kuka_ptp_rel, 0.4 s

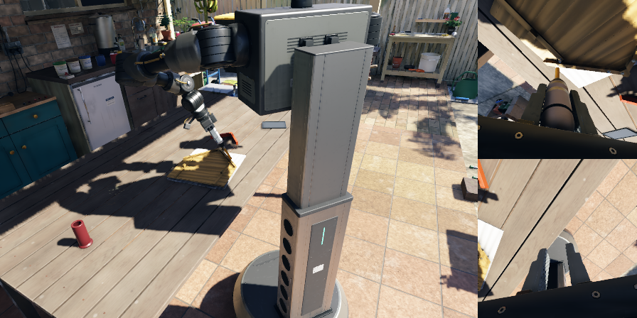R joints 87 25 -107 111 -74 -9 -4, 451 -171 237, 0 0 -100, 0 -100 0, 25. L joints 74 41 -109 107 -46 0 52, 404 180 163, -16 -42 -89, 98 -16 -10, 32. Torso joints 893. Base. Camera -753 518 767, 80 -30 -51, -38 -93 -4

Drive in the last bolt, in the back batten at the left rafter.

R: PTP_REL {A1 -0.35, A2 -0.18, A3 -0.17, A4 -0.35, A5 0.20, A6 -0.32, A7 -0.17}
L: PTP_REL {A1 5.46, A2 -17.00, A3 -3.53, A4 7.47, A5 -16.19, A6 -17.10, A7 27.75}
L: GRIP(0.2)
SET_torso({t1 3.4})
